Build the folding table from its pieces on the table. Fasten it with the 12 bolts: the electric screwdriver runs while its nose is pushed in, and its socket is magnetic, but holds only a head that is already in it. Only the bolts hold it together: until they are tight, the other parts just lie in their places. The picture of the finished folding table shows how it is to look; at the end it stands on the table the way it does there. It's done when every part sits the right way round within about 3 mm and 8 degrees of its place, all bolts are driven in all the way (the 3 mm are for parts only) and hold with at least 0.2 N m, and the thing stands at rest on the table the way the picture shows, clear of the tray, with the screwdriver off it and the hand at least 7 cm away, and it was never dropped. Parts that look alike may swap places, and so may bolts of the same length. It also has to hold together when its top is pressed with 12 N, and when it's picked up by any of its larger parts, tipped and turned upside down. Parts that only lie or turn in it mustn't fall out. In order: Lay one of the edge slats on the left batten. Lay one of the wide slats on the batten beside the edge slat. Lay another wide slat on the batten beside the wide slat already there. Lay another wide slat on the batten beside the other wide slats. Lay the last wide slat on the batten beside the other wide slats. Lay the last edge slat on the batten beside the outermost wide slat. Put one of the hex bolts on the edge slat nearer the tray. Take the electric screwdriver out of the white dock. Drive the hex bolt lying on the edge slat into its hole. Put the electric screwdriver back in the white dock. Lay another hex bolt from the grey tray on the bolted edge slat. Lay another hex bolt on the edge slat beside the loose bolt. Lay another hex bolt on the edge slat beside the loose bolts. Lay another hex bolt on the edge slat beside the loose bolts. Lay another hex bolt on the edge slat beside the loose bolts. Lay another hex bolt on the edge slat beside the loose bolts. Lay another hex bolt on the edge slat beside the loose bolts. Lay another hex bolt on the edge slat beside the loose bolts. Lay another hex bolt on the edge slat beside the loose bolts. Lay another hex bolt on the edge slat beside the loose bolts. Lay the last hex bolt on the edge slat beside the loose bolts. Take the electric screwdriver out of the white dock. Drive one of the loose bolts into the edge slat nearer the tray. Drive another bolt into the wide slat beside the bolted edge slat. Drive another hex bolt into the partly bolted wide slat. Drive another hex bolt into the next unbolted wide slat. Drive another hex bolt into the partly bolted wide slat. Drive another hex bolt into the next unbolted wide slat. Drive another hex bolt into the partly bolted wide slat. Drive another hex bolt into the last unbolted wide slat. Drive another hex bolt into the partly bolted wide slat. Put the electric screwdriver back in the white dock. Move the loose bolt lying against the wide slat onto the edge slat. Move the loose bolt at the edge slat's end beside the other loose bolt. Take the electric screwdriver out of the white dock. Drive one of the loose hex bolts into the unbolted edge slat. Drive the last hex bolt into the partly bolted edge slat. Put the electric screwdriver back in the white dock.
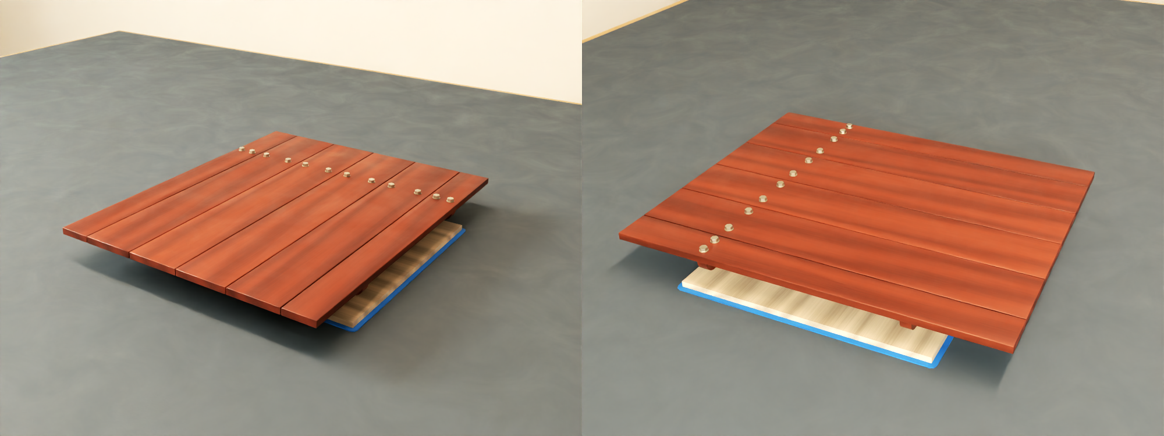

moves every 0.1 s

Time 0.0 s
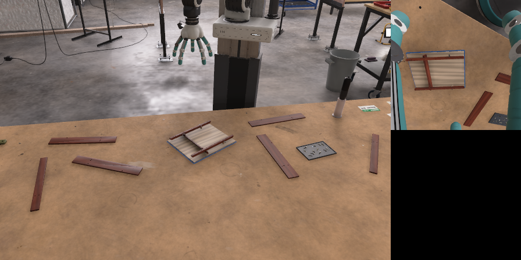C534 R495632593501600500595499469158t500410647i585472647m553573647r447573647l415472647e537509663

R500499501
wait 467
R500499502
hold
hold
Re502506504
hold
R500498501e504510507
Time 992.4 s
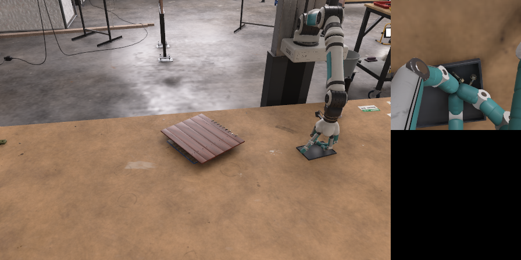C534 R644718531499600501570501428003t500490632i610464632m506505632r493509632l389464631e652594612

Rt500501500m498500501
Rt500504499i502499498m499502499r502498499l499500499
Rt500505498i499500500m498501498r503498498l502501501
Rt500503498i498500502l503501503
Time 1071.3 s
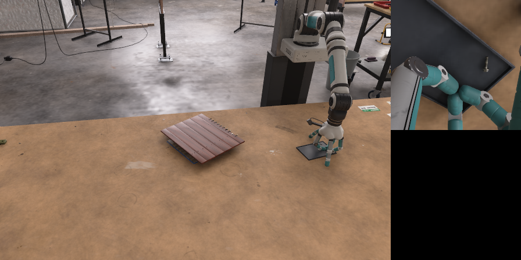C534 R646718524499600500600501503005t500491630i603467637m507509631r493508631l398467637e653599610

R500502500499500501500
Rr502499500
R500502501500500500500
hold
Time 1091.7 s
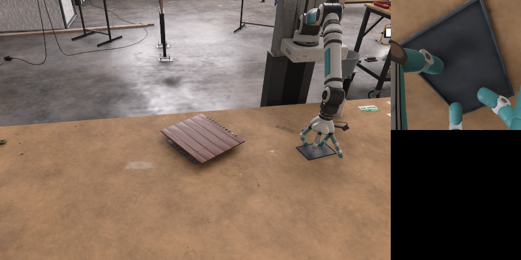C534 R634714528488599493412486455056t500464637i612463629m521529637r479529637l388464630e651591613

R503486501t500499502m501502503r499502503
R511477500501500498500t500494507m503505507r497505507
R519472499502500496500t500493508m504505507r496505508
R528471499503500494500
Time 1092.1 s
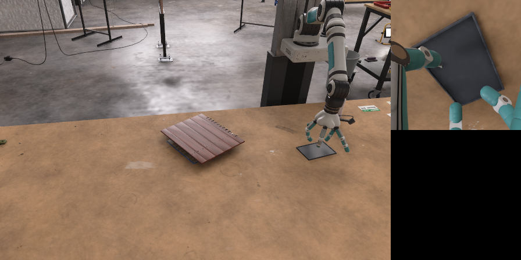C534 R640705528492600495411490455069t500457645i612463629m525534644r475534645l388464630e652586615

R532473500504500493500m501501502r499501502
R528479501504500493500
R520486501502500495500
R509493501
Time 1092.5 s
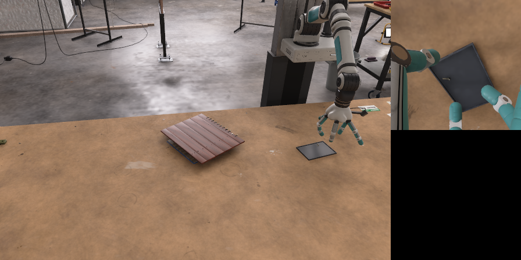C534 R651697528500600499411499455071t500456646i612463629m526535646r474535646l388464630e656583616

R502497501501500499500
hold
hold
hold
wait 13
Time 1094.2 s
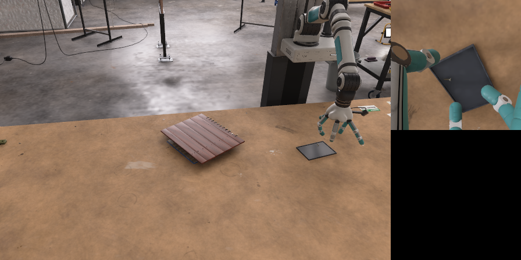C534 R651697528500600500411500455071t500456646i612463629m526535646r474535646l388464630e656583616

R499500501499498500500t500503496m498497496r502498496l499500499
R498502501499493500500t500505494m497496494r503496494
R495504501498486500500t500505494m497496494r503496494
R492507501497479500500t500504495m499498497r502498497
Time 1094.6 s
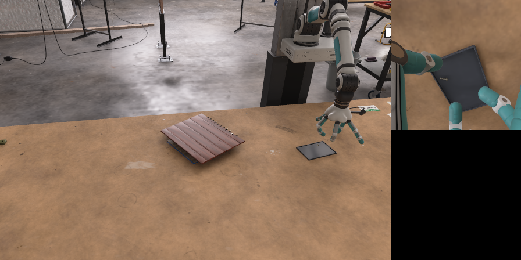C534 R650699528500600498418499442059t500462640i612463629m522530640r478530639l389464631e655583616

R489509501496473501500t500506497i499501501m498497499r502497499l499500499
R488510502496470501500t500511496i495502505m494493498r505493498l502500501
R488510501496468502500t500515493i494502505m492489495r508489495l505501504
R489511501496468502500t500510495i494502505m494492496r506492496l506502505
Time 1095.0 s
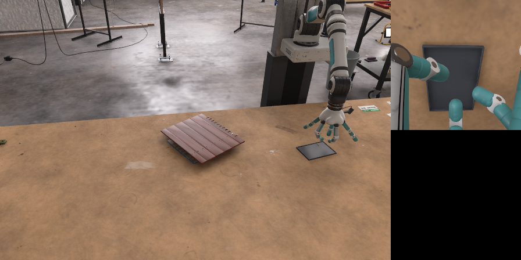C534 R645704528500600492452493413036t500476633i607465634m516522636r484522636l395466636e653583616

R489511501496469503500t500503497i494502505m498497497r503496497l504502503
R489511502496470503500t500490502i506498494m504505497r496505497l494498495
R490509502496474503500t500487505m506509502r494509502
R492506501497481502500i507498494
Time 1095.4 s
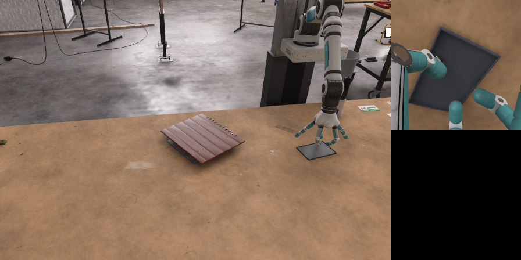C534 R640708528501599486490486401049t500467635i611464631m519526635r481526635l393465634e650584616

R495503501498488502500
Rl496499496
R500499501500499500500l496499496
R500499501
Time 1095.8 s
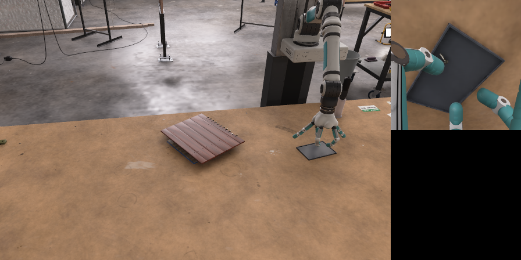C534 R640709528501599486498486401055t500465637i613463629m521529637r479529637l391465633e650584616

hold
hold
R500501501
R500508501
R500512501
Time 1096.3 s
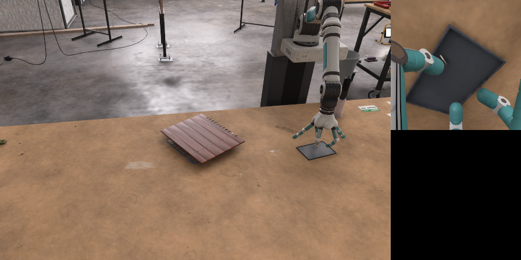C534 R640711528501599486498486401055t500465637i613464629m521529637r479529637l391465633e650585616

R500509500
R500504500
R500503501
R500502501
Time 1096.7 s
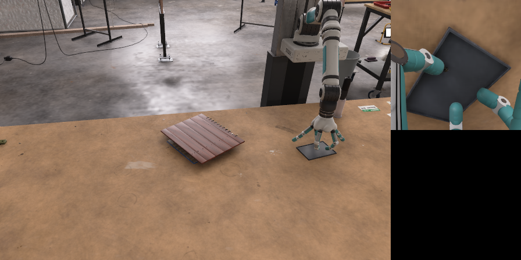C534 R640714528501599486498486401055t500465637i613464629m521529637r479529637l391465633e650587615

hold
R500500500
hold
R499500499
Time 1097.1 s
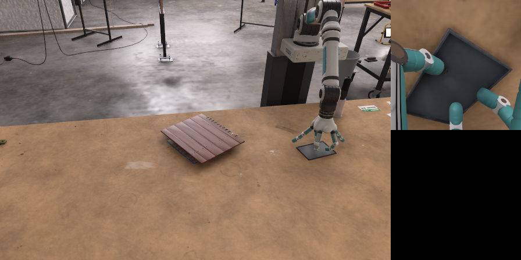C534 R640714527501599486498486401055t500465637i613464629m521529637r479529637l391465633e650587614

R499500499
R500501498
R500501497
R500501495t500499501
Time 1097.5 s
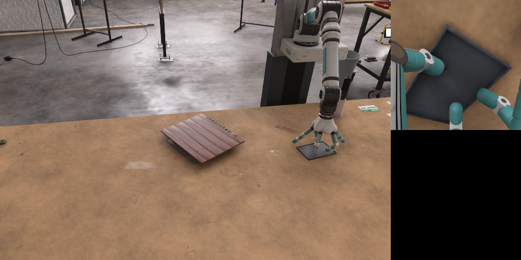C534 R640715526501599486498486401054t500465636i613464629m521529637r479529637l391465633e650589614

R500501494
R500500494
R500501494t500498502
R500501494
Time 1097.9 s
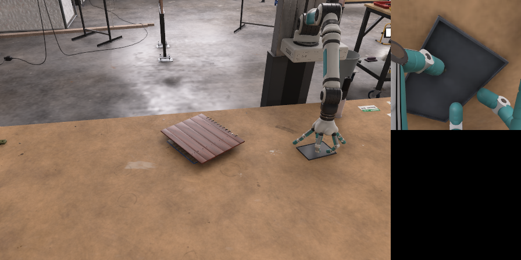C534 R640715523501599486498486401054t500465636i613464629m521529637r479529637l391465633e650591613

R500501495t500498502
R500498496t500497502
R500493499
R501485503500500500500t500495503m502502503r498502503
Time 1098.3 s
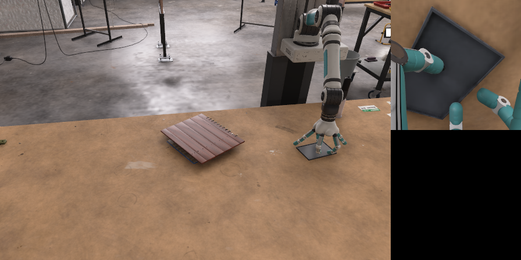C534 R640714522501599486498486401056t500463638i613464629m521529637r479529637l391465633e650592613

R502476511502500500500t500494506m504505507r496505507
R505472520505500500500t500495507m504505508r496505508
R510471529507500500500
R512475532508500500500
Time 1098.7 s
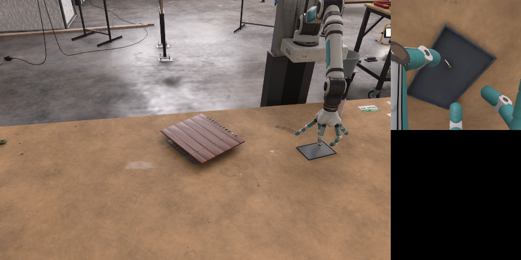C534 R642703529501600492498492400070t500457645i613464629m525535645r475535645l391465633e651582617

R509481527507500500500
R505488518505500500500
hold
hold
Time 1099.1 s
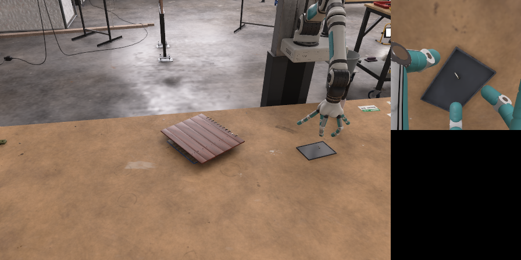C534 R645698537501600499498499400070t500457646i613464629m525535646r475535645l391465633e653576621

R500499501
hold
hold
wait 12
R499500501500501500500t500502498m499499498r501499498
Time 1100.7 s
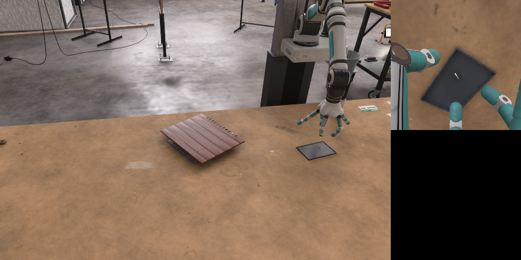C534 R645698537501600499498499400070t500457646i613464629m525535646r475535645l391465633e653576620

R499500500500506500500t500505494m497496494r503496494
R499501499500512500500t500506493m497495493r503495493
R499502498500520500500t500508491m496494491r504494491
R499503498500528500500t500506493
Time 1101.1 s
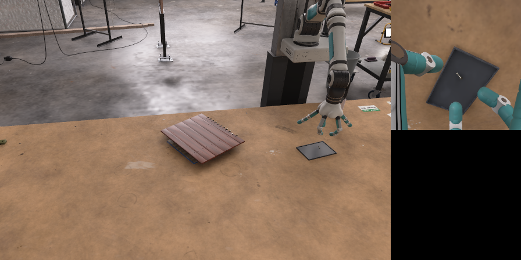C534 R645699537500600499480500402055t500464638i613464629m521529638r479529638l391465633e653577620

R499503498500533499500t500507495m496495495r504495495
R499503497499534499500t500507498m495494498r505494498
R499503497499534500500t500506499m494492499r506492499
R499504498500534500500t500505499m494491499r506491499
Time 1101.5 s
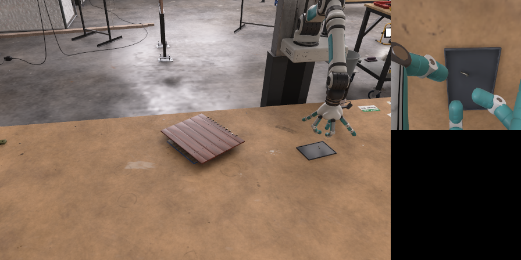C534 R644700535501600499436500423038t500473633i613464629m516522633r484522633l391465633e652579619

R499504498500535500500t500504499
R498504497499535500500t500504500m497495500r503495500
R498504497499534499500t500505500m497496500r503496500
R498505497499534499500t500504500
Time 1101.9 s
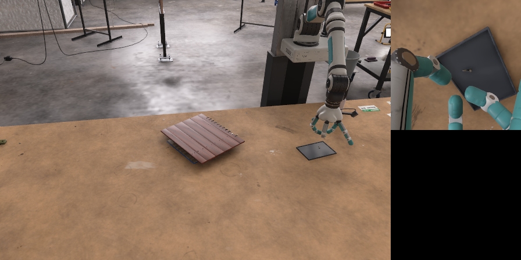C534 R644703534501600498407500464023t500478632i613464629m511515633r489515633l391465633e652581617

R498504497500535500500t500504500
R498504497500535500500t500501499m499499499r501499499
R498503497499534499500t500504497i497501502m497496497r503496497l498499498
R498504498499534499500t500508495i494502505m495493495r505493495l501500501
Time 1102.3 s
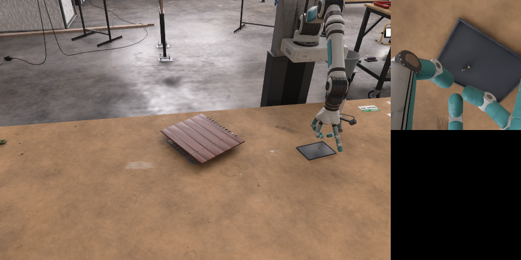C534 R643705532501600498401501515016t500482631i612464630m509512632r491512632l391465633e652583616

R498504498500535499500t500508495i494502505m495493495r505493495l505501504
R499505497500535500500t500505497i494502505m497496497r503496497l506502505
R499504496499534500500t500496505i505498496m502505503r498506503l495499496
R499504497499534499500l494498495
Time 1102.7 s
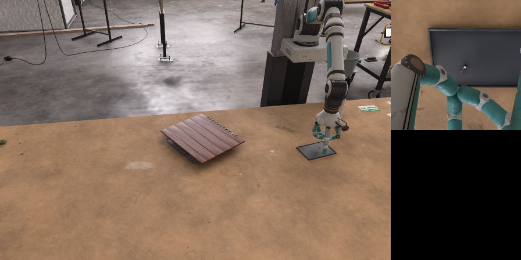C534 R643707530500600498421502561005t500489628i607465634m507508629r493507629l394466636e651586615

R498504498500535499500l496499496
R498504498500535499500l496499496
R499503497500533499500m501501501r499501501
R499503498499531499500
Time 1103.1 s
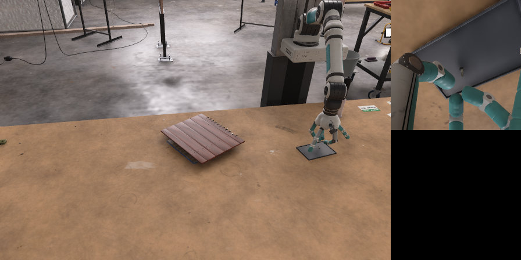C534 R642709529501600498461503592015t500484633i613463629m509512632r491513632l389464630e651588614

R499503499499524500500
R499502499500517500500
R500500500500509500500
hold
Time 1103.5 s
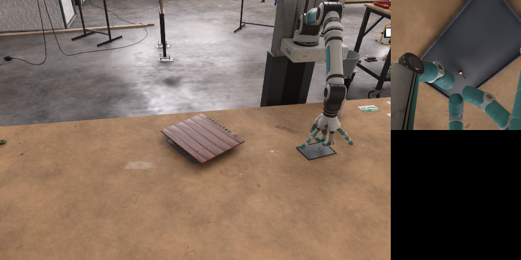C534 R642710528501600497488503599015t500484633i613463629m509513633r491513632l387464629e651589613

hold
hold
hold
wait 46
R499501500500501500500
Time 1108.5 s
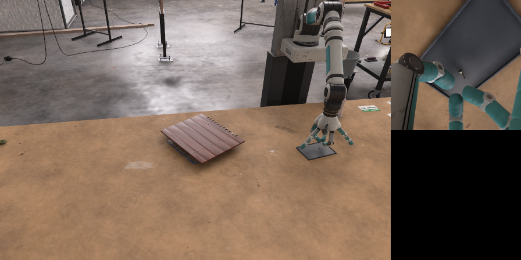C534 R642710528501600497488503599015t500484633i613463629m509513633r491513632l387464629e651589614

R497507499500504500500
R495512499500506500500
R496513500500506500500
R497512500500504500500
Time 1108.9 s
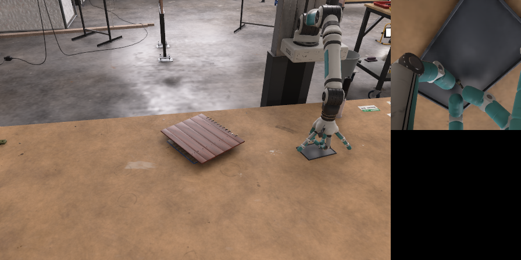C534 R640715527500600497495503600015t500484633i613463629m509513633r491513632l387464629e650593612

R499510500
R500508501
R500504501
hold
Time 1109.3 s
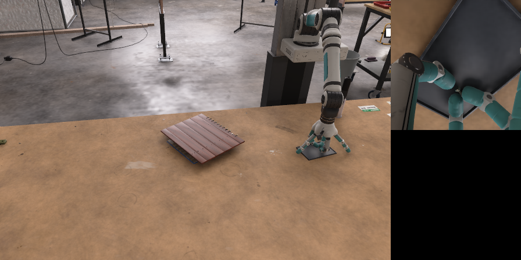C534 R640718527500600497496503600015t500484633i613463629m509512632r491513632l387464629e650595611

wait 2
Rr500500501
Rt500502500m499499501r501499501
Rt500501499m500499500r500499500
Rt500503498i498501502m498498499r502498499l503501503
Rt500505496i495502505m497496497r503496497l506502505
Ri493502506l506502505
R500498501t500503499i493502506m498498499r501498499l506502505
